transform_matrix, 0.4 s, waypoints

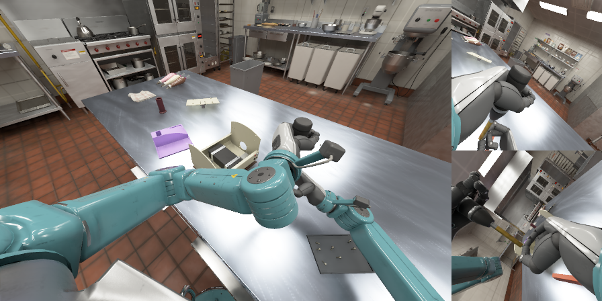R 466 -20 156, -46 87 17, 88 47 2, 0, tips 18 40 106, 19 53 107, 6 45 64. L 507 -64 302, 64 -72 -25, -75 -66 -4, 0, tips 15 -44 122, 21 -47 125, 5 -41 122. Base. Head 21 45. Camera 176 29 528, 66 26 -70, 36 -93 0
right matrix: 0.063 0.883 -0.465 0.466 -0.161 0.469 0.869 -0.020 0.985 0.020 0.172 0.156; gripper: 0.000; thumb: 0.018 0.040 0.106; index: 0.019 0.053 0.107; middle: 0.006 0.045 0.064
left matrix: 0.134 -0.753 0.645 0.507 -0.218 -0.657 -0.722 -0.064 0.967 -0.044 -0.252 0.302; gripper: 0.000; thumb: 0.015 -0.044 0.122; index: 0.021 -0.047 0.125; middle: 0.005 -0.041 0.122
base: 0.000 0.000 0.000
head: 0.370 0.779

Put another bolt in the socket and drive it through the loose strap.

right matrix: 0.063 0.883 -0.465 0.465 -0.161 0.469 0.868 -0.020 0.985 0.020 0.172 0.157; thumb: 0.018 0.043 0.104; index: 0.020 0.051 0.106
left matrix: 0.135 -0.753 0.644 0.506 -0.221 -0.656 -0.721 -0.065 0.966 -0.045 -0.255 0.303; thumb: 0.029 -0.075 0.104; index: 0.017 -0.013 0.101; middle: 0.005 -0.035 0.117
head: 0.368 0.779
